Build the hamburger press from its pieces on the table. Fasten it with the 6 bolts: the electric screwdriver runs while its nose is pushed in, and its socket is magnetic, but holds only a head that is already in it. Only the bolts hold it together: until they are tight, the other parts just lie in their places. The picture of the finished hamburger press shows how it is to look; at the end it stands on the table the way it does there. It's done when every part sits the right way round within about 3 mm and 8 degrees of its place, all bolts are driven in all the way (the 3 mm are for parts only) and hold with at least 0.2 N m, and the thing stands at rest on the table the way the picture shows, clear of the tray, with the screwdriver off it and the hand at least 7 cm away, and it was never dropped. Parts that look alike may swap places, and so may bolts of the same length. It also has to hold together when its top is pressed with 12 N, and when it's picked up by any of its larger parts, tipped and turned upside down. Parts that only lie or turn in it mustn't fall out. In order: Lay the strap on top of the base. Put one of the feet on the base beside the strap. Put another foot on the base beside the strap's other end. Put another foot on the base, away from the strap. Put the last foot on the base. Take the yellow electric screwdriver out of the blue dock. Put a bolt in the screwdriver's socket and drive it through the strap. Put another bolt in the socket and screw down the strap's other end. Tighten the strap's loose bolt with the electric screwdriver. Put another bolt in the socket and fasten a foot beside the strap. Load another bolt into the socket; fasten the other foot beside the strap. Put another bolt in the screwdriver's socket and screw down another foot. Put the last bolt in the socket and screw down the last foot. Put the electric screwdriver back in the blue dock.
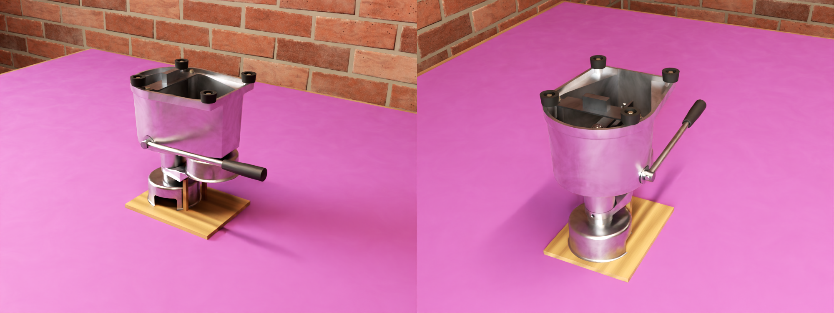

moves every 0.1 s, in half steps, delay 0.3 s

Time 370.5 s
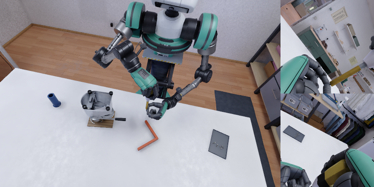C553 R518634352511599487579484440026t514523624i524565625m506564625r490543556l478542551e456644423 L516666352402481497496503600000t518459605i519447607m507455563r490457556l478458551e622685437

R500492500
hold
hold
hold
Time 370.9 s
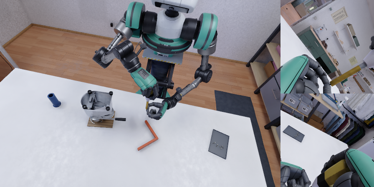C553 R518634352510599487579484440026t515523624i524565625m506564625r490543556l478542551e457644422 L516666352402481497496503600000t518459605i519447607m507455563r490457556l478458551e622685437

hold
hold
hold
hold
hold
